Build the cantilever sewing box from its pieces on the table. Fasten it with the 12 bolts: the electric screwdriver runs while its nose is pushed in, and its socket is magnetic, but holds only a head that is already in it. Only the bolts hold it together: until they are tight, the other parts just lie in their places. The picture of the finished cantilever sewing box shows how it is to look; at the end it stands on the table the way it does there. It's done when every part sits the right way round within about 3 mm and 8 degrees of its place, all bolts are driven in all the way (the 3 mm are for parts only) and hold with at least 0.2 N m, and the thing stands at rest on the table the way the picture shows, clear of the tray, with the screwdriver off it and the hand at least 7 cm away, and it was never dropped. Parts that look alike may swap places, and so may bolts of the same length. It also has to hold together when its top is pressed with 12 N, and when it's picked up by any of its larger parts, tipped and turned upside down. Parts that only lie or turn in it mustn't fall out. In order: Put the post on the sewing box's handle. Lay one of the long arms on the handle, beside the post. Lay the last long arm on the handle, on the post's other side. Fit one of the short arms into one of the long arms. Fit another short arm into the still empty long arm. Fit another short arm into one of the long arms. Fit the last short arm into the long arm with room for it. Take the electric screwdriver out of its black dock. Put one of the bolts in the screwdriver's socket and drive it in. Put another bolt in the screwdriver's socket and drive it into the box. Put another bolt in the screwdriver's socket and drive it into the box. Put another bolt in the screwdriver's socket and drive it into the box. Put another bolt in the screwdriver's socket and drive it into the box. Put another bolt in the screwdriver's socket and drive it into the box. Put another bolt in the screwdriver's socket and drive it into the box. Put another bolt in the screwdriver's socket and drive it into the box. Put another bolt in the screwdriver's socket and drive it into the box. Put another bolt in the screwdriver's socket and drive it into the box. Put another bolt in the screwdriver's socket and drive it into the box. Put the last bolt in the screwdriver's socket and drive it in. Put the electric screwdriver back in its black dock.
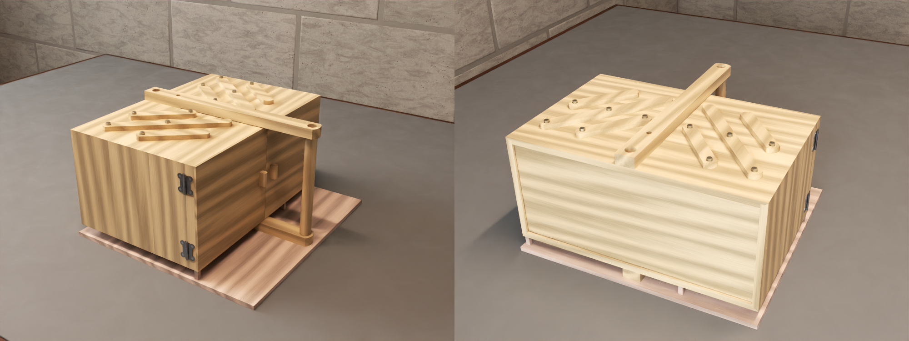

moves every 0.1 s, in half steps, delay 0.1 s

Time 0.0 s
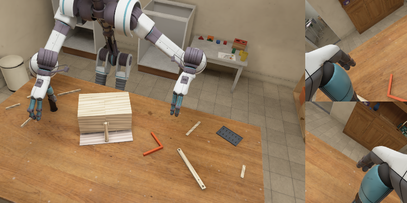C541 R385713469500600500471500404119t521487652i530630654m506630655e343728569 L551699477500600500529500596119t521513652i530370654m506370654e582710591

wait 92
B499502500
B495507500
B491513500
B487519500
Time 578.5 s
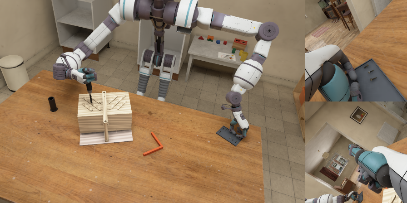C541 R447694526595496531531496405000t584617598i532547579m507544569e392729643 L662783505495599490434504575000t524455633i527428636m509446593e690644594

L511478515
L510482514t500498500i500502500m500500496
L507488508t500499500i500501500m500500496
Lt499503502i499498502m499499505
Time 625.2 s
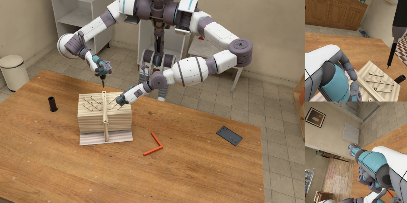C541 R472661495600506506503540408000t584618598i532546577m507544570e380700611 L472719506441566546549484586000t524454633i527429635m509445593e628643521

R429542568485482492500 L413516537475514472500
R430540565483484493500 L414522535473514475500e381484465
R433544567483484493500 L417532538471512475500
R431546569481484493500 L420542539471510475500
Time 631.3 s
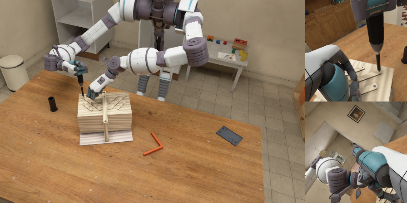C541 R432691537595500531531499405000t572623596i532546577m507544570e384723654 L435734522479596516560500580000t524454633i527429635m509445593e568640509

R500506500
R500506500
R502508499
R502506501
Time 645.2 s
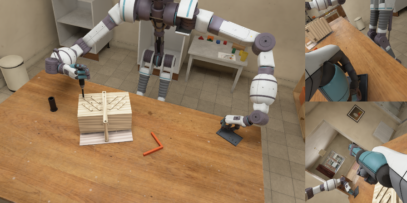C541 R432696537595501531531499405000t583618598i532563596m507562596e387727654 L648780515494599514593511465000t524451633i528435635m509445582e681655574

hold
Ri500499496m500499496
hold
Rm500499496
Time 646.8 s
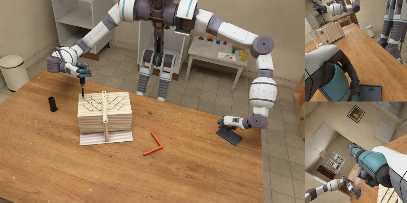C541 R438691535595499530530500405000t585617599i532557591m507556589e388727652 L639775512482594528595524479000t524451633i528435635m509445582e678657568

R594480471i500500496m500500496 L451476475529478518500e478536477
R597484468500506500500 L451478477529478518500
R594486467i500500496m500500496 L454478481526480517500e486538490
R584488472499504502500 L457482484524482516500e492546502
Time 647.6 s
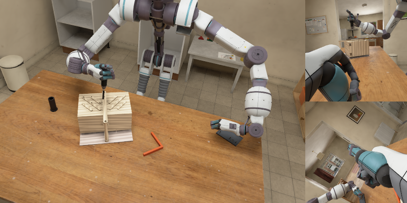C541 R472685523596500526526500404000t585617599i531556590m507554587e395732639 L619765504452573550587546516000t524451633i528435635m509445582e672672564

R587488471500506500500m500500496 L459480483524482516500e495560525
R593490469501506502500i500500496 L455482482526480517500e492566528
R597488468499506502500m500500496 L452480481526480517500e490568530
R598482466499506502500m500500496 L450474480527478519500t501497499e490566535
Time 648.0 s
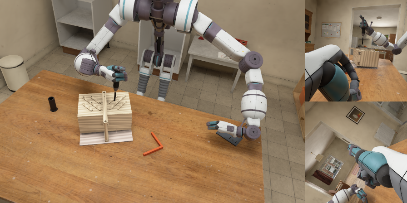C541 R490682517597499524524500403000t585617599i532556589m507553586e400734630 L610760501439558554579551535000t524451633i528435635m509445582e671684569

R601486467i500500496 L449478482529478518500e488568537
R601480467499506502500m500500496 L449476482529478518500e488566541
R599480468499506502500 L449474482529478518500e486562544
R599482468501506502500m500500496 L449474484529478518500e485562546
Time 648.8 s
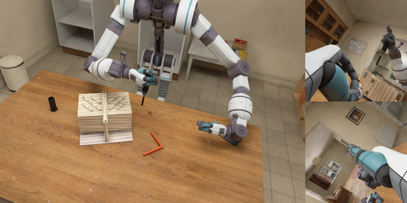C541 R531676502598499519519500402000t585617599i531555588m507552585e418734604 L588748493414518547550544575000t525450633i528435635m509445581e666710585

R601488467501506502500 L445478483529478518500e475556549
R598484466501506502500i501500496m500500496 L445476483529478518500e470560553
R600484463499506502500e548476437 L443476486529478518500e461566558
R600484463499506502500m500500496e545466436 L443476486527476519500e454570562
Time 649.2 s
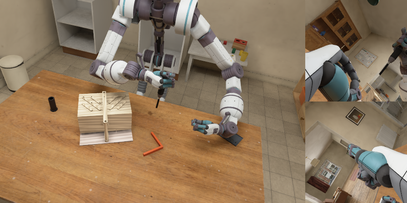C541 R552673495599499517517500401000t585617599i532555588m507552584e431733592 L578742488406498535533532589000t525450633i528435635m509444579e660721595

R594488465499506502500i500500496 L441476487527476519500e445568561
R589496469501506502500m500500495 L441478487529478518500e441568560
R574500475501506502500 L443474486528478516500e441562554
R557502480 L445470485526480515500e445552546
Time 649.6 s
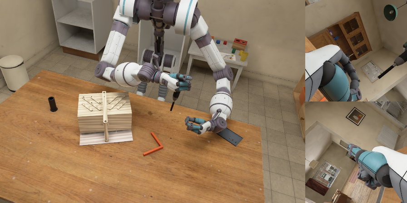C541 R571671488599499514514500401000t585617599i532554588m507552584e443729581 L567737485404480519515516597000t525450633i528435635m509444579e650735606

R532504488 L453468489521482513500e453540537
R515506495 L462470493514486510500e461530529
R504508499 L476478497508492506500e470522520
R500502500499502502500 L487482498505496503500
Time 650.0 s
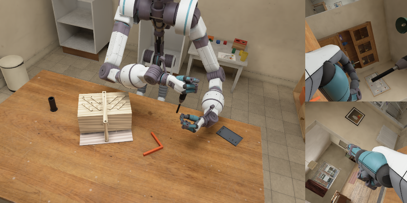C541 R577672486599499513513500401000t585617599i532554588m507551583e450729578 L559730482405470505504504600000t525450633i528435635m509444579e641743614

R500502500 L496492499502498501500e489508505
L498496501
hold
hold
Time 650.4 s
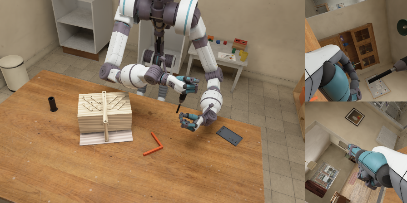C541 R577672486599500512512499401000t585617599i532554588m507551583e450729578 L558729482405469503503503600000t525450633i528435635m509444579e638745616

hold
hold
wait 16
R500500506499490502500 L500500500500502500500i500502499
R498500513498478501500 L498500501500504500500e493504496
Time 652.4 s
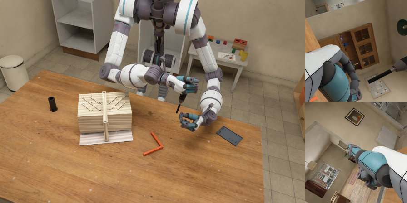C541 R577672486599500513513499401000t585617599i532554588m507551583e450729578 L558729482405469503503503600000t525450633i528435635m509444579e638745616

R493500517499468498500 L498500501500506500500
R491500517499466498500 L498500501500506500500e488506493
R491498517498464499500e506488486 L499498498500508500500e487508491
R491498519497464497500 L498500501500506500500
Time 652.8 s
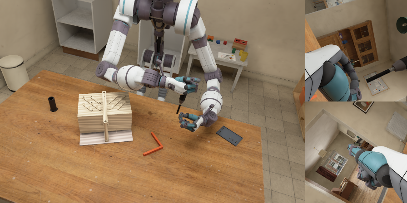C541 R576673490594498533533499406000t585617599i532554588m507551583e446724575 L557729482405469507507503600000t525450633i528435635m509444579e637746615

R490498516497464497500 L500502500500504500500e492504494
R490500516498464499500 L500500500
R486498515498464499500i500500496
R484504515497464497500
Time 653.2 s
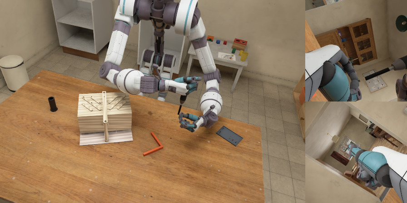C541 R573673495583497555555496417000t585617599i532554588m507551583e452723572 L557729482405469510509503600000t525450633i528435635m509444579e635747613

R483502514497464497500m501500495e516472472
R485502513498464499500e503458463 Lt501496497
R488500508498474499500e497462470
hold
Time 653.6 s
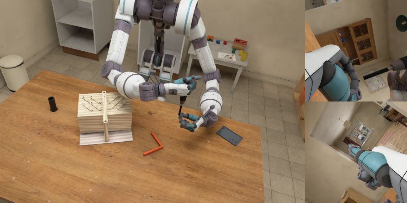C541 R569673498568495574573494432000t585617599i531554587m507550582e455719567 L557729482405469510509503600000t525450633i528435635m509444579e635747614

hold
hold
hold
R500498500
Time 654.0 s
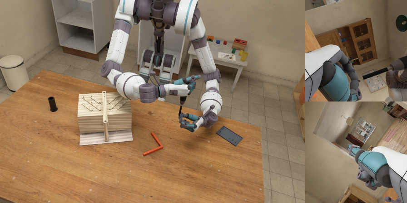C541 R569674499566495575575493434000t585617599i531554587m507550582e455717566 L557729482405469510509503600000t525451633i528435635m509444579e635747614

hold
Li500502500
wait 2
R500500500
R497504497502500499500
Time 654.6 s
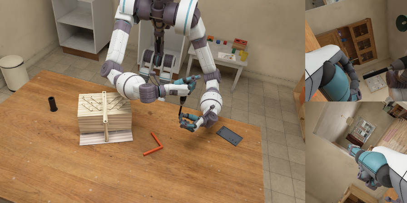C541 R569673499565495575575493434000t585617599i531554587m507550582e455716566 L557729482405469510509503600000t525451633i528436635m509444579e635747614

R496510493508500498500
R498510492508500498500
R501506498
R502502501
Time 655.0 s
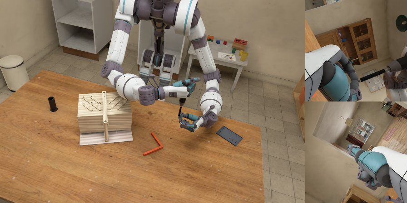C541 R568675497565490575575495434000t585617599i531554587m507550582e456718566 L557729482405469510509503600000t525451633i528436635m509444579e635747614

R503502503
R503500503
R505500503
R506500505
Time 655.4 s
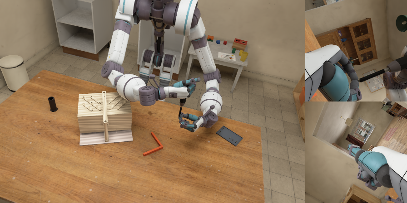C541 R569675498565490575575495434000t585617599i531554587m507550582e456718567 L557729482405469510509503600000t525451633i528436635m509444579e635747614

R506500505 L500498500t501495497
hold
hold
Rm500501495
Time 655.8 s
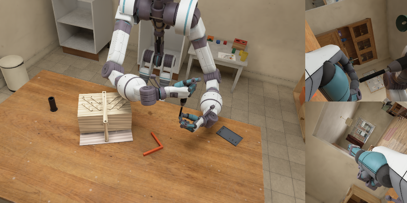C541 R570675498565491575575495434000t585617599i531554587m507550582e457718567 L557729482405469510509503600000t525451633i528436635m509444579e635747614

hold
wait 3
L501498502503500495500
R500500500 L501498502505500488500
R500500500 L502496501506500486500
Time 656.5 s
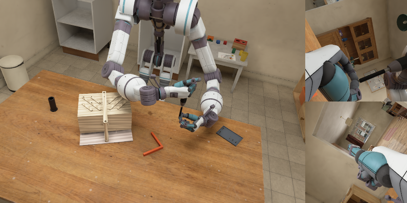C541 R570676498565490575575495434000t585617599i531553587m507550582e457718567 L557729482405471509509501600000t525451633i528436635m509444579e636746614

R499500498 L502498501506500486500
R503500495498512501500 L501498502506500486500
R508500493498528501500 L500498500505500490500
R512500492500538500500e465532536 L501498502502500493500
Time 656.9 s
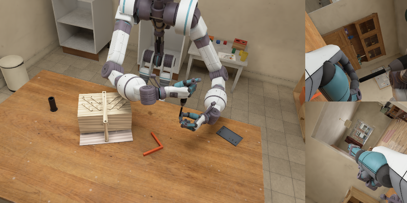C541 R571676497569491571571495430000t585617599i531553587m507550582e456719567 L558729482402480508509496599000t525451633i528435635m509444579e645740613

R512500490500542500500i501500496
R513498488498542501500
R510500486498542501500
R508498491499530498500i500500496m500501495
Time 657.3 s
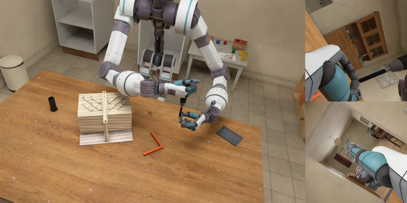C541 R574676494587491549549495413000t585617599i532553587m507550581e450724574 L558729482402482508509495599000t525451633i528435636m509444579e647738612

hold
hold
Rm500501495
hold
R500500500
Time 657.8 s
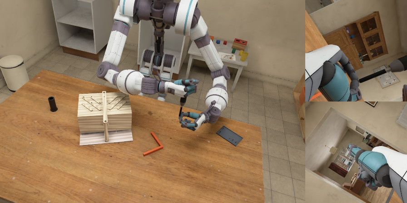C541 R575675493591490541540495409000t585617599i532553586m507550581e447726576 L558729482402482508509495599000t524451633i528435636m509444579e647738612

Re493494498
R499500502501492502500
R494500508501476502500m500501495
R491502511500464500500 L499500498501500498500
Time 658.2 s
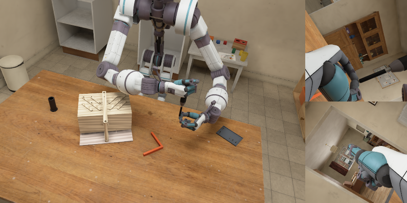C541 R575675493589491544544495410000t585617599i532553586m507550581e447725576 L558729482402482508509495599000t525450632i528435636m509444579e647738612

R489500512498458501500 Lt501497499m500501501
R486498510498458501500i500500496 L500498500501500498500t500498500m500501502
R485496511498458501500m500501495
R483496512500458500500e522452456 L501498502501500498500m500500502
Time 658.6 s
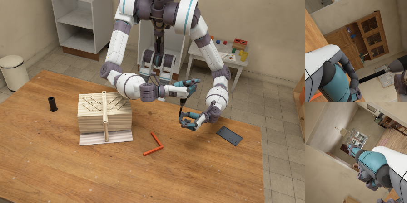C541 R571676497574490567567495426000t585617599i532553586m507549580e453722571 L558729482402483508509494599000t524449632i528434636m509445580e648737612

R483496512498456501500e509434447 Li501504497
R480496508498456501500e503420443 L500500500
R481498506498458501500e510414443
R483498505498458501500i501500496e518410444
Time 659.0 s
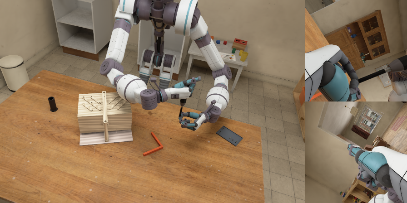C541 R567676500551490585585495448000t585617599i531552586m507549580e456710561 L558729482402484508509494599000t524449632i528434636m509445582e650737612

R482498503498458501500e531406444 L501500502501500498500
R486498502498466501500e531422457 L502500501502500493500
R492496500496480501500e517450474 L502498501505500488500
Re500472487 L503498503506500486500
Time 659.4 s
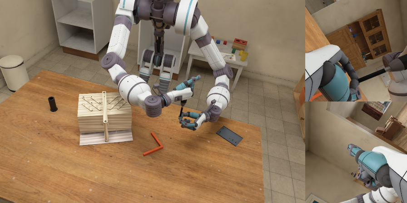C541 R563676501529489595595495471000t585617599i532552585m507549580e460694551 L558729482401487508509492599000t524449632i528434636m509445582e651735611

R498494501e493480492 L501496504507500488500
R498488501e492478494 L501496502503500491500
R500486500e490478495
R500484500e488478493
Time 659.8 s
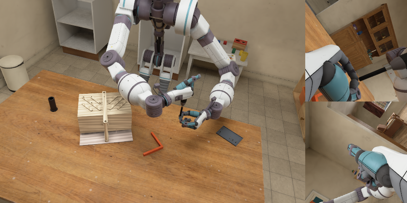C541 R562675501527490596596495472000t585617599i532552585m507549580e460690549 L558729482400494507508488599000t524449632i528434636m509445582e659727609

R500478500e488476493
R498480501
R498488501e493488498
hold
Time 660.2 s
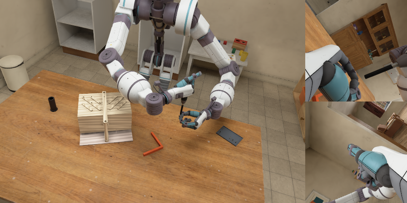C541 R562671501527491596596495473000t585617599i532552585m507549580e458686548 L558729482400495507508488599000t524449632i528434636m509445582e660727609

hold
hold
hold
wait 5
R502498501498504501500e490496501 L500500500501500502500
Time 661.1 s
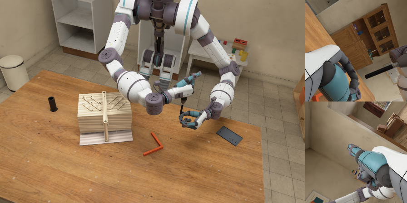C541 R562671501527490596596495472000t585617599i532552585m507549580e458685548 L558729482400495507508488599000t524449632i528434636m509445582e660727609

R506500500500516500500e469504507 L498500501497500505500
R510502497500526500500 L498500501495500510500
R510504497498530499500e454546527 L496502501491500517500
R510504497498532499500i500500496e462562533 L496502499489500524500
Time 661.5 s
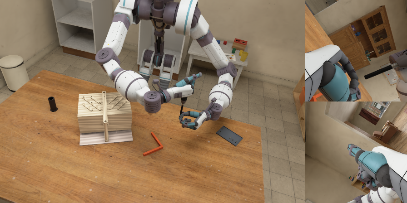C541 R564671500538490592592495461000t585617599i532552585m507549580e453687550 L558729482401490508509491599000t524449632i528434636m509445582e656730610

R509504495500532500500e467564537 L495504497487500527500
R510500493500532500500 L494498495489500526500
R510504493498532501500e466542533 L496502499491500519500
R509506495498528501500 L496502501494500514500
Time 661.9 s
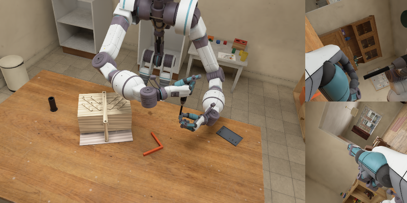C541 R567672498557490582582495443000t585617599i532551585m507549579e446698556 L557729482404473509509500600000t524449632i528434636m509445582e640744613

R503500497500518500500
hold
hold
hold
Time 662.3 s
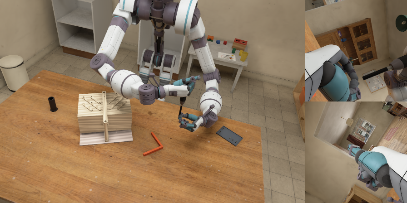C541 R568672497565489575575495434000t585617599i532551585m507549579e442703560 L557728482405469510509503600000t524449632i528434636m509445582e634747614

R501500502
L500500500
hold
hold
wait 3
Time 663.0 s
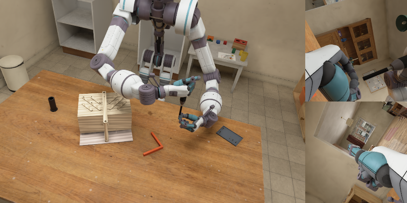C541 R568673498565489575575495434000t585617599i532551585m507549579e442703560 L557729482405469510509503600000t524449632i528434636m509445582e634747614

hold
L501502502
L502506501499500498500
L509514501496500495500
L516520505495500489500
L526526511490498482500
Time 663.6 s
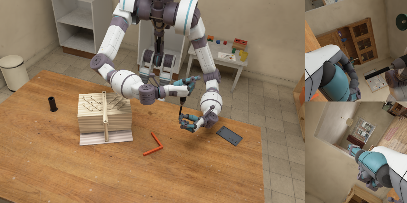C541 R568673498565489575575495434000t585617599i532551585m507549579e442703560 L558731482405472510509504599000t524449632i528434636m509445582e634747614

L536528514488496474500
L543530516487496471500
L547532517486496467500
L549532516486496467500e549468516
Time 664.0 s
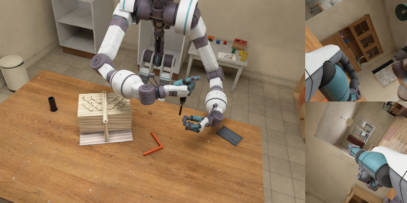C541 R568673498565489575575495434000t585617599i532551585m507549579e442703560 L566738485401490509508511599000t524449632i528434636m509445582e640744617

L551534516485498465500
L553532515485498465500
L555532515487498464500
L555532517489498464500
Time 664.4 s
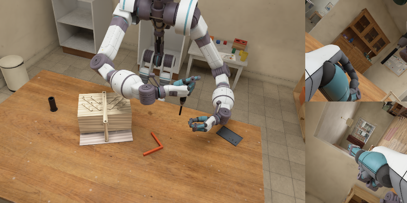C541 R568673498565489575575495434000t585617599i532551585m507549579e442703560 L576746488401516506509519598000t524449632i528434636m509445582e650738620

L556532518491498463500e553454522
L558534518491498463500
L557534516491498463500
L557536516493498464500e548450519
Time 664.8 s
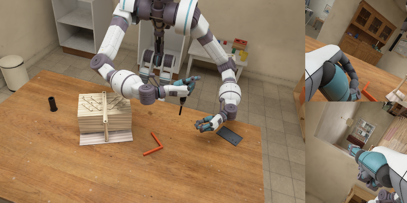C541 R568673498565489575575495434000t585617599i532551585m507549579e442703560 L588754491409541503513523596000t524449632i528434636m509445582e660729625

L560536517493496464500
L562534519495498462500
L566532517497498461500
L570528516497498461500
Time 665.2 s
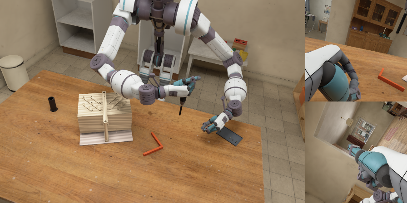C541 R568673498565489575575495434000t585617599i532551585m507549579e442703560 L602762495423563499517523596000t524449632i528434636m509445582e669719629

L570532518499498463500e548430513
L573530519499498463500
L573528519499498463500
L574528521501496462500
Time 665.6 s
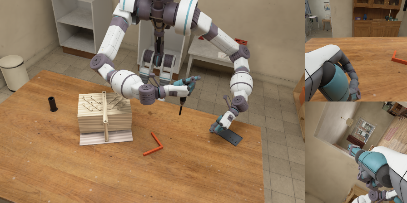C541 R568673498565489575575495434000t585617599i532551585m507549579e442703560 L617769498442581496521519596000t524449632i528434636m509445582e678706632

L573528521503496461500e544410495
L574526521503496461500
L573524519505496461500
L571524520503496463500
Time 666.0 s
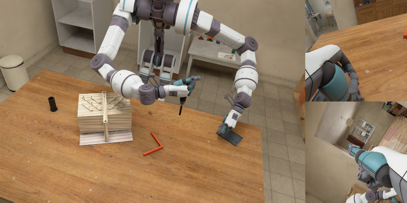C541 R568673498565489575575495434000t585617599i532551585m507549579e442703560 L634776503466594496523512597000t524449632i528434636m509445582e686689632

L565526520505498467500
L553526517505498475500
L539522511503498482500
L523520508503498489500
